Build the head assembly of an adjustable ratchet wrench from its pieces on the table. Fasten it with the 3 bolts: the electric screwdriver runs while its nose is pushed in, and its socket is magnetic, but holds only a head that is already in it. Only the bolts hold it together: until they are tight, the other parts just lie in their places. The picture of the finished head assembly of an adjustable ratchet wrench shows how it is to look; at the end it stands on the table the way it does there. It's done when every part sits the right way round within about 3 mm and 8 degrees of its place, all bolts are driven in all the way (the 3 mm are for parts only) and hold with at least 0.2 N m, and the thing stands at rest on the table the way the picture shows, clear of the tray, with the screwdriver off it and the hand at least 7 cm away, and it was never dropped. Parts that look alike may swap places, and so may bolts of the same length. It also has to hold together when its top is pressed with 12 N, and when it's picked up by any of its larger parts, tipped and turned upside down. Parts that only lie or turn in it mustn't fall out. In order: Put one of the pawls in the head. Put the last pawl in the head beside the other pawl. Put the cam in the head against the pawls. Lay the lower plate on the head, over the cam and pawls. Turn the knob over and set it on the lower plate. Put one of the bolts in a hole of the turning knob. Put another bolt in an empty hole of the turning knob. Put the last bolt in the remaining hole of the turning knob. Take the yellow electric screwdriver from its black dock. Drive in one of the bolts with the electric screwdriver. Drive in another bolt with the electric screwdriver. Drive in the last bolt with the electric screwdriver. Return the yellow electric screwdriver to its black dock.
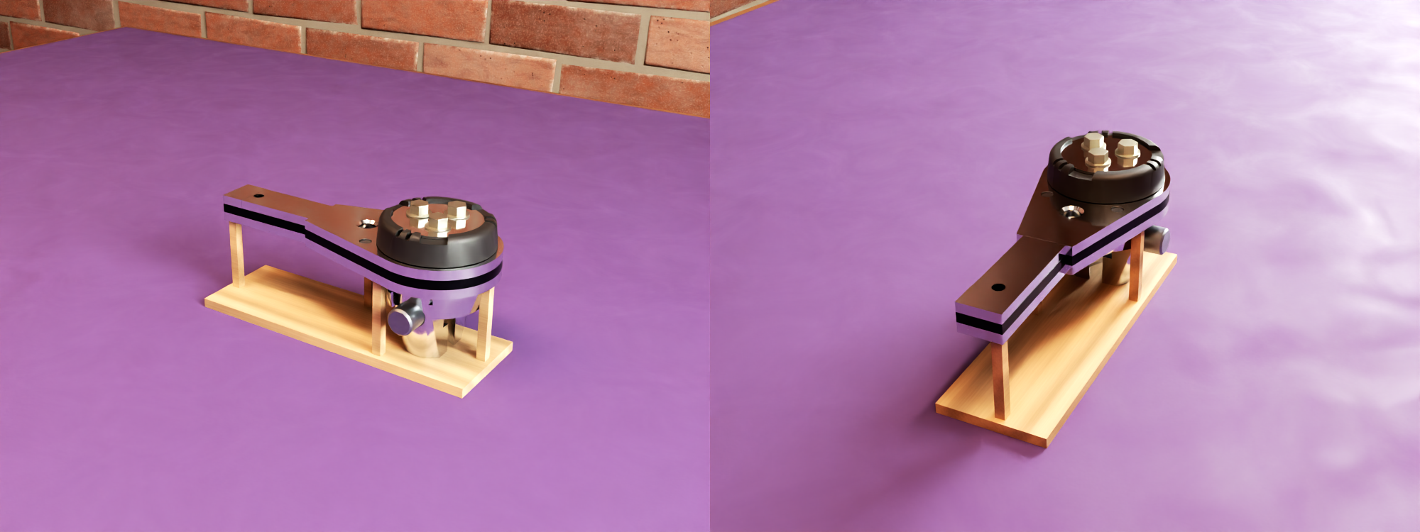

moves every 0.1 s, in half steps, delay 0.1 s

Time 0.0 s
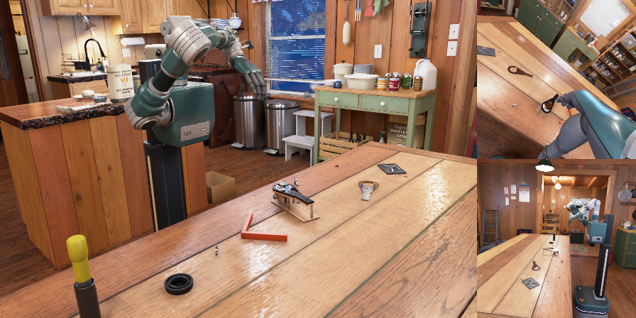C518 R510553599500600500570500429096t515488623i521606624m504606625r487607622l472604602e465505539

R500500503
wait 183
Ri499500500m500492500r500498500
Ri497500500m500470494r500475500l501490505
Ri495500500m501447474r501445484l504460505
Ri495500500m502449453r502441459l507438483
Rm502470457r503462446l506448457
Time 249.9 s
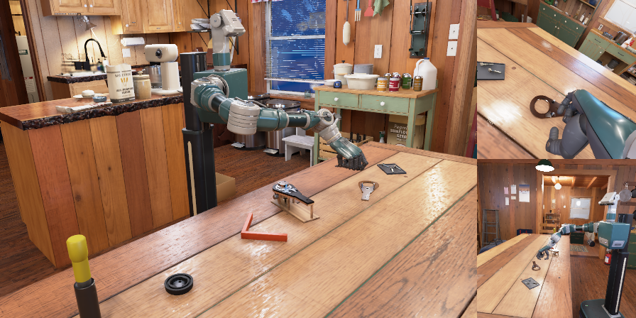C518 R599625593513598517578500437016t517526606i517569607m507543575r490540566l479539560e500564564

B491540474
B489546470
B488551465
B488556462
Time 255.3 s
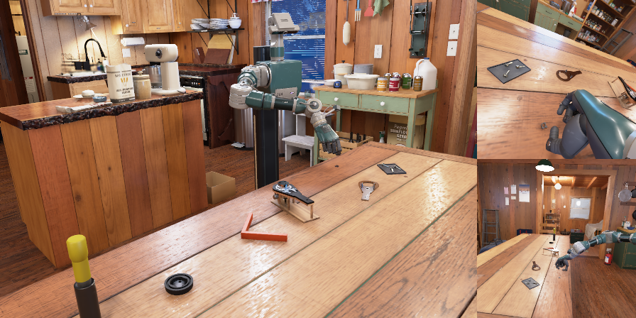C518 R597630647520598506527500404010t517529605i518565607m507543573r490540565l479539558e500567682

R517554506t500498501i500502501m500500499r500500499l501500500
R507538504m500500502r500500502l500500502
R504518504
Rm500500502r500500502
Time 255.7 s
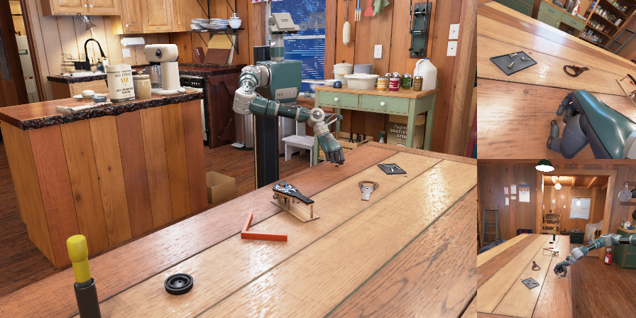C518 R600638648520598506528500404012t517528606i518566607m507543573r490540565l479539559e503572682

Rl500500501
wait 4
R501500501
R500502503
R500504503
R501506501
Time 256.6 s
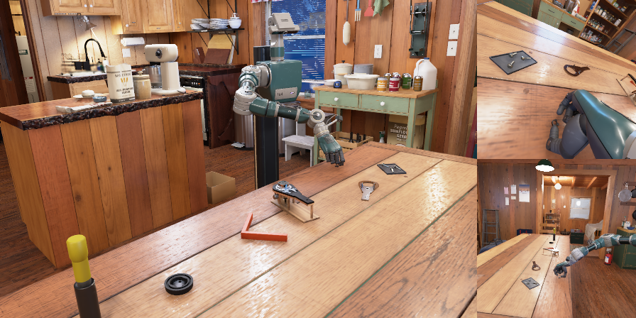C518 R600639648520598506528500404013t517527606i518567607m507543574r490540566l479539560e503572682

R501506501
R500506503499498499500e501498499
R501504504
R503502503500500500500
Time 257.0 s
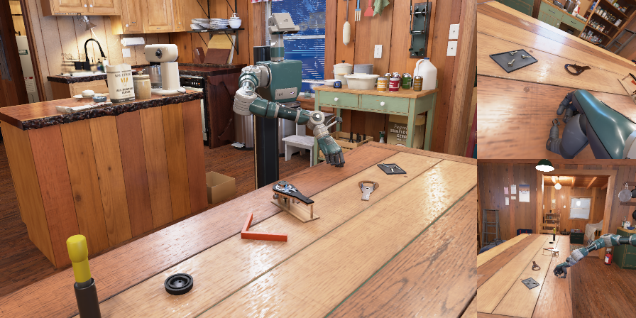C518 R600640648520598506528499404013t517527606i518567607m507543574r490540566l479539560e503572682

R501502501
R499502501
R499502501
R500502503
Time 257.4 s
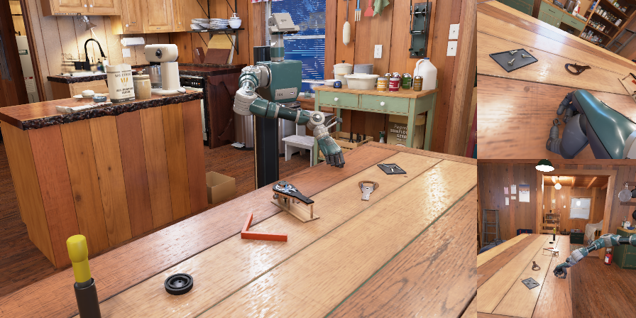C518 R600641647520598506528500404013t517527606i518567607m507543574r490540566l479539560e503572682

R500504503
R501504501
R501504501
R500498503
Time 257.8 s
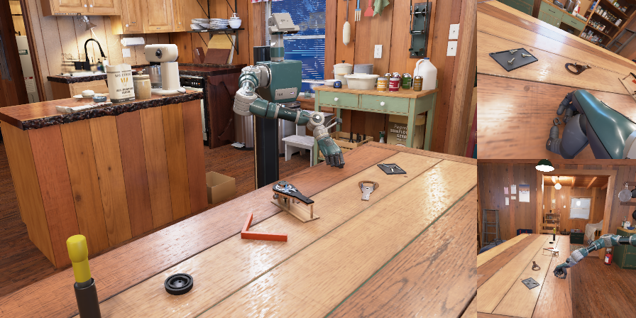C518 R600642647520598506528500404013t517527606i518567607m507543574r490540566l479539560e503573682

hold
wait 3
R501500501
hold
hold
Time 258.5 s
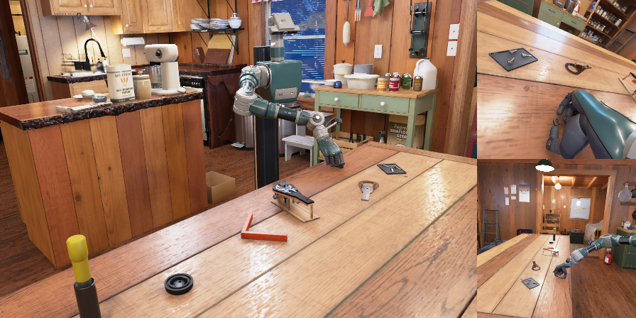C518 R600642647520598506528500404013t517527606i518567607m507543574r490540566l479539560e503573682

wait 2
R500498503t500504500i500496500
Rt500505500i500495500
hold
Ri500495500
Ri500495500
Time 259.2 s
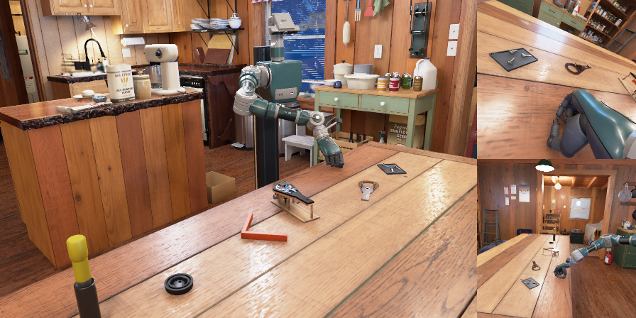C518 R600641648520598506528500404006t517532606i518562608m507543574r490540566l479539560e503573682

Rt500501500
Rt500499500i500499500
Rt500501499i500498499r500500499l500500499
Rt501502498i501497498m500500497r500500497l500500498
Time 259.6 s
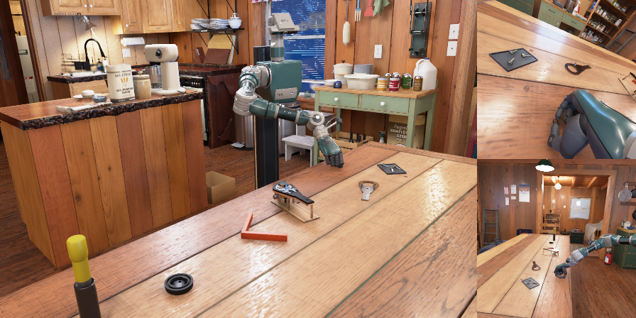C518 R600641647520598506528500404005t517532606i518559608m507543574r490540566l479539559e503573682

Rl501500497
R503498503499500501500t501503499i501496499m500500497r500500497
R503494503497500508500t500504499i501495498m500500497r500500497l501501497
R503490503494500520500m500500497r500500497
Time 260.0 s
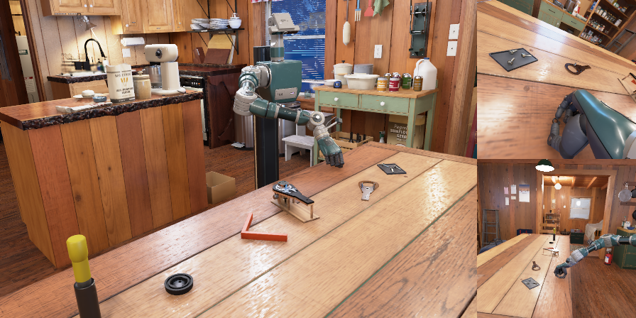C518 R600641648518598505528500404003t518533606i519559608m507543570r490540562l479539556e504572682

R506488503491500534500t500505498i501494497m500500497r500500497l500500498
R507488504486500546500t500506497m500500497r500500497l500500498
R507490504483500552500m500500497l500500498
R506492503483500555500m500500497r500501498l500501498e596476505
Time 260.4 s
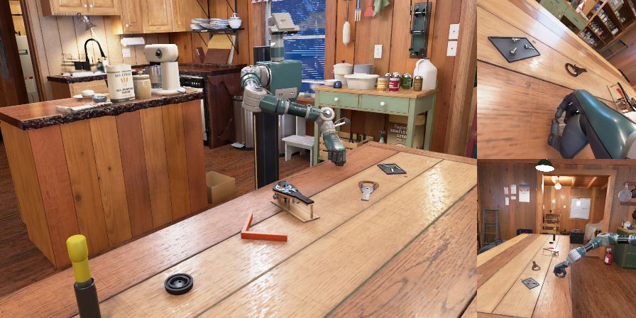C518 R600639648487599496528500404003t518533607i519559608m507543566r490540559l479540553e518568681

R506494503483500558500
R508496503483500558500m500501498r499501498l500501499
R507500504483500555500r499501499l500501499
R506502503483500555500m500501499
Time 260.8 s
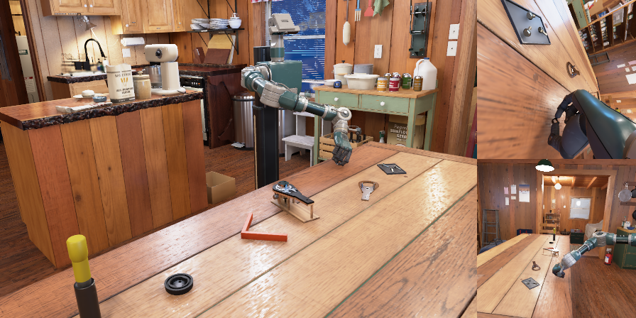C518 R599638647449585485528500404004t518533607i519559608m507544563r490541557l478541552e539566685

R504502504483500555500r500502499l500501499
R506502506485500548500
R506502506489500535500e554534540
R503500503492500524500
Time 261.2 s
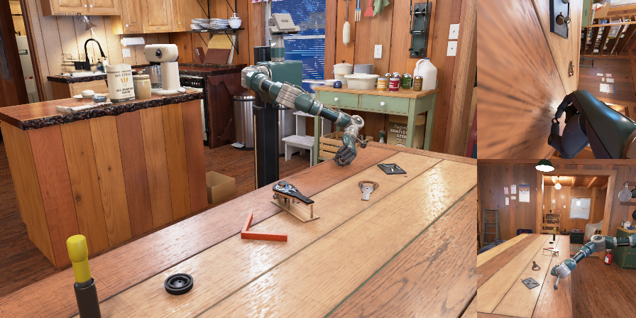C518 R599638647423560478528500404004t518533606i519559608m507545563r490543556l478542551e555571694

hold
hold
hold
hold
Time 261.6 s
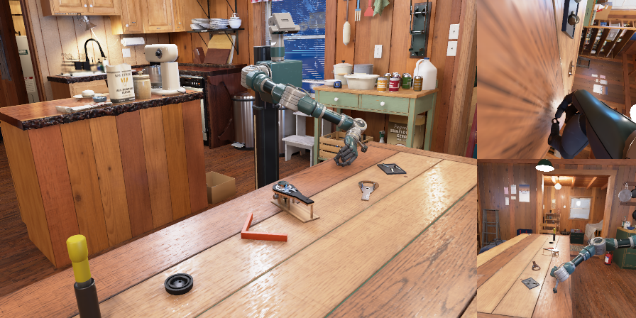C518 R599638647421556477528500404004t518533606i519559608m507545563r490543556l478542551e557572695

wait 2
Re497510500
R501500504
R501502504e498516504
R503500503
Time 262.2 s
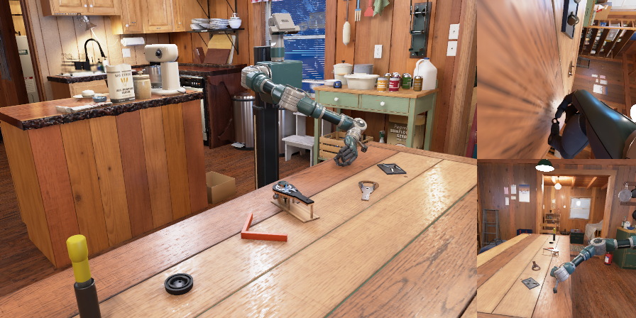C518 R599638647421556477528500404004t518533606i519559608m507545563r490543556l478542551e556574695

R501502504
R503502503e500516506
R503502503
R501504504
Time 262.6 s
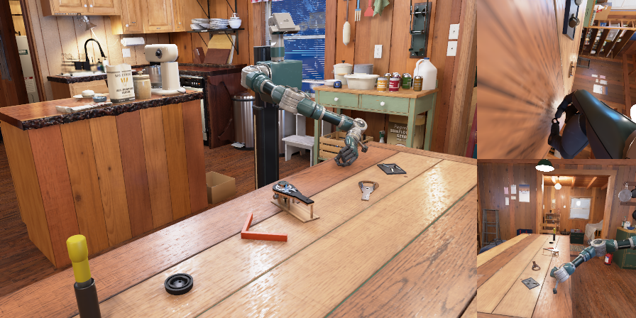C518 R600638648421556477528500404004t518533606i519559608m507545563r490543556l478542551e556577696

R504502504e500516506
R500498503e501502501
hold
Rt501505498
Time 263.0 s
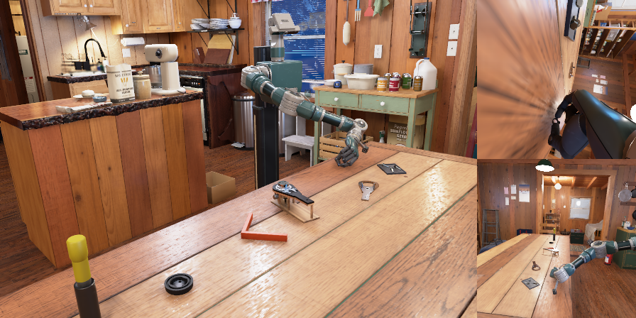C518 R600639648421556477528500404004t517533606i519559608m507545563r490543556l478542551e556577696

hold
hold
hold
hold
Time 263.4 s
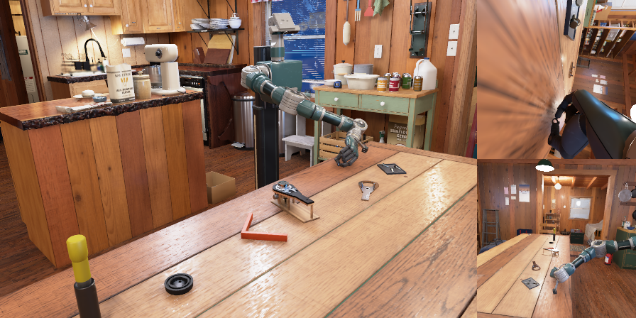C518 R600639648421556477528500404004t518533607i519559608m507545563r490543556l478542551e556577696

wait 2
R501500501
R504500502
R506500503e504514507
R507500504
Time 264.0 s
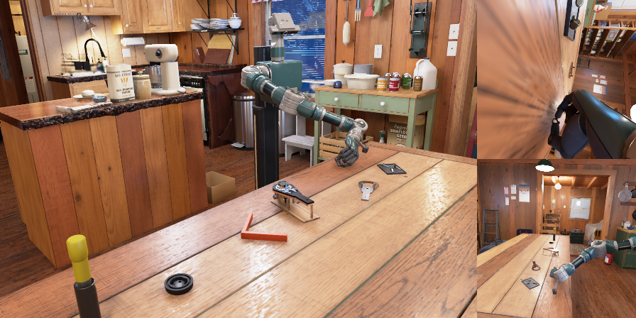C518 R601639648421556477528500404004t518533607i519559608m507545563r490543556l478542551e557578697

R506500503
R507500504e504514507
R506500506
R504500504
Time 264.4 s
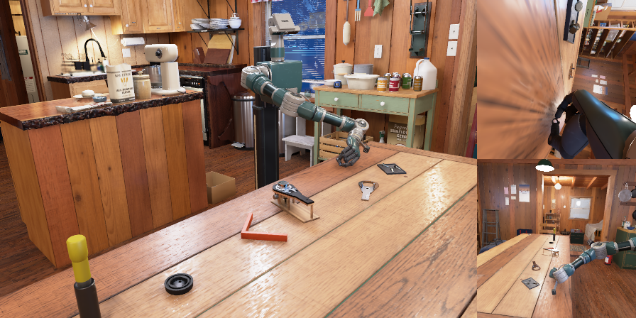C518 R602639648421556477528500404004t518533607i519559608m507545563r490543556l478542551e557580698

R506500503e505512511
R506500503
R504502504t501506497
R504502504e504514510
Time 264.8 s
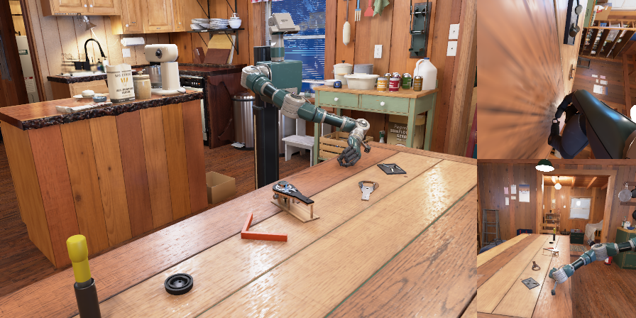C518 R603639648421556477528500404004t517533607i519559608m507545563r490543556l478542551e558582699

R507502504
hold
R504500504e503510506
hold
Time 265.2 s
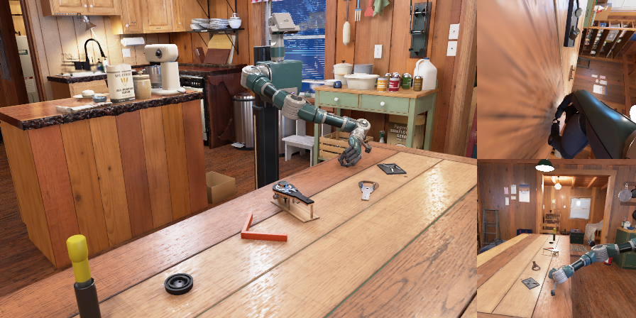C518 R604639649421556477528500404004t517533607i519559608m507545563r490543556l478542551e559584701

hold
R500500503
hold
hold
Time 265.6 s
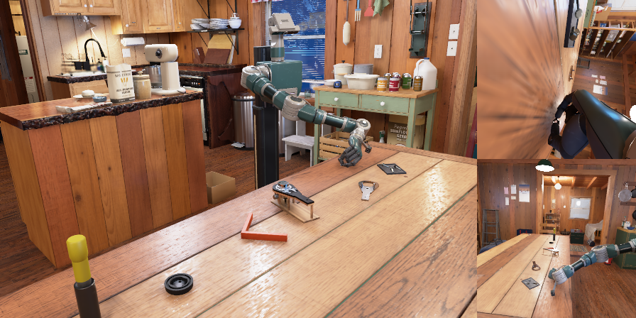C518 R604639649421556477528500404004t517533607i519559608m507545563r490543556l478542551e559584701

Rt501505498i500495498
Rt501502499i500498499
Rt500499500i500501500
hold
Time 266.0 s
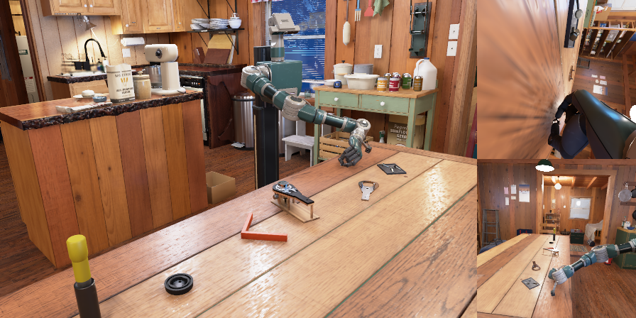C518 R605639649421556477528500404004t518533607i518559608m507545563r490543556l478542551e559584701

Rt500498500i500502500
Rt500496500i500505500m500500502r500499501l500499501
Rt500495501i500506500m500499503r500499502l500499502
Rt500497500i499505500m500500506r500497503l500499503
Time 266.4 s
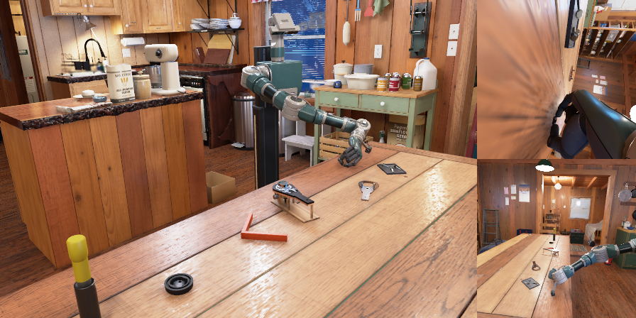C518 R605639649421556477528500404010t517529607i518564608m507544565r490542557l478541552e559584701

Rm500500506r500499506l501497504
Rm500500506r500500504l501499505
Rt500499500i500501500m500499505r500500503
R499494501500500497500r500500502l500501503
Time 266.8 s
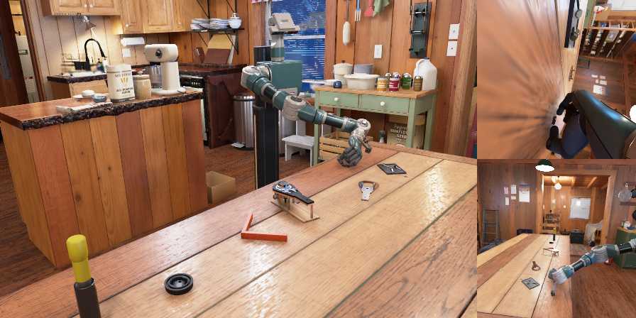C518 R605639649421556477528500404013t518528607i517566608m507544572r490541562l479539557e559584701

R497490500502500493500r500500502l500500502
R494486503508500479500r500500502
R491484503512500464500r500500502
R487484501514500451500l501500501
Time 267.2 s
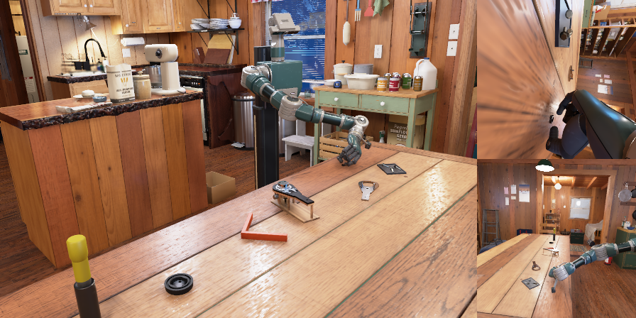C518 R604637649430569480528500404013t518527607i518567608m507543574r490541565l478539559e550583695

R486488502516500444500
R487490501517500442500
R489488500519500441500e402512478
R489488500517500442500
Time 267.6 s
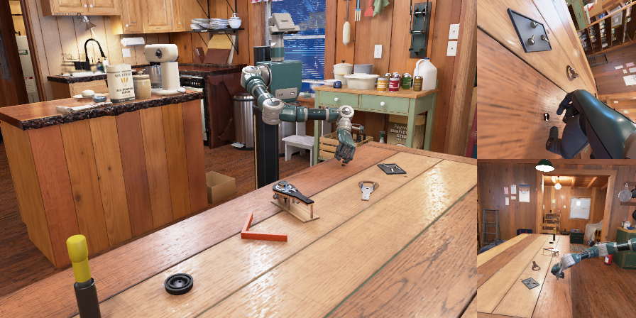C518 R603636649466593490528500404014t518527607i518567608m507543574r490541566l479539560e529586688

R490490501517500445500
R494494503514500457500
R496494501509500469500
R499498501506500483500
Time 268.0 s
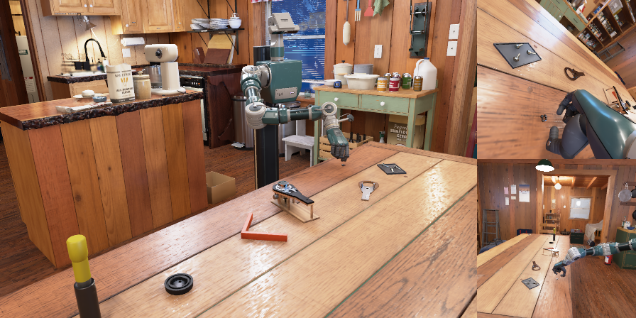C518 R602634649498600499528500404014t518527607i518567608m507543574r490541566l479539560e513590688

hold
hold
hold
hold
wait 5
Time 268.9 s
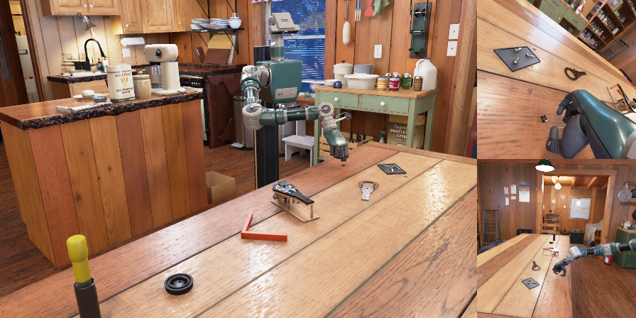C518 R602634649500600500528500404014t518527607i518567608m507543574r490541566l479539560e512590688

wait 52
R503500503
R503502503
R504506504
R506506503
R507506502
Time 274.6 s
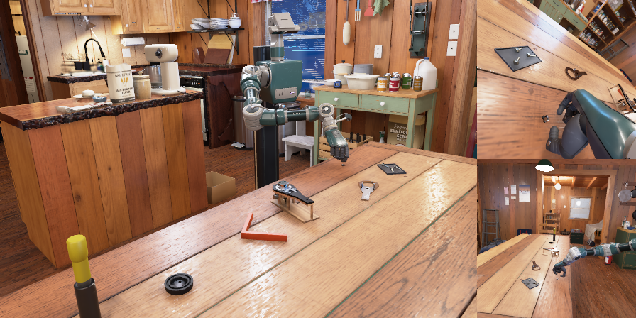C518 R603636649500600500528500404014t518527607i518567608m507543574r490541566l479539560e513591688

R507506502
R506508503
R506506503
R507506502
